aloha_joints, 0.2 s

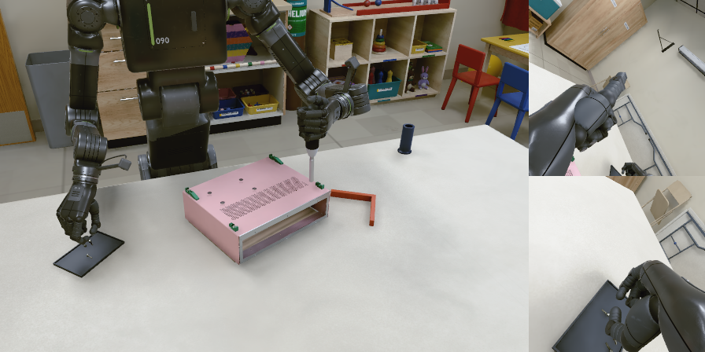R joints -8 13 -1 112 -10 -71 43, 394 -305 58, 7 4 -100, 83 -56 4, 4, tips 17 33 106, 18 61 107, 7 43 74, -10 41 66, -21 39 60. L joints 17 34 -4 94 115 -59 21, 469 173 355, -19 -98 2, -98 19 0, 0, tips 66 -95 80, 22 -41 76, 5 -33 69, -11 -31 67, -29 -46 76. Torso joints 394. Base. Camera 1390 -193 792, -81 27 -52, 32 95 0
[0.299, 0.585, -0.077, 1.642, 2.008, -1.028, 0.374, 0.00, 0.066, -0.095, 0.080, 0.022, -0.041, 0.076, 0.005, -0.033, 0.069, -0.011, -0.031, 0.067, -0.029, -0.046, 0.076, -0.133, 0.223, -0.023, 1.956, -0.169, -1.240, 0.745, 0.04, 0.017, 0.033, 0.106, 0.018, 0.061, 0.107, 0.007, 0.043, 0.074, -0.010, 0.041, 0.066, -0.021, 0.039, 0.060, 0.394, 0.000, 0.000, 0.000]

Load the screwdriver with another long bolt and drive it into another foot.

[0.301, 0.588, -0.079, 1.645, 2.004, -1.027, 0.377, 0.00, 0.064, -0.096, 0.080, 0.022, -0.041, 0.073, 0.005, -0.036, 0.065, -0.011, -0.033, 0.065, -0.029, -0.046, 0.075, -0.116, 0.227, -0.030, 1.939, -0.209, -1.284, 0.831, 0.03, 0.018, 0.034, 0.106, 0.018, 0.061, 0.107, 0.007, 0.044, 0.074, -0.010, 0.041, 0.066, -0.021, 0.039, 0.059, 0.394, 0.000, 0.000, 0.000]
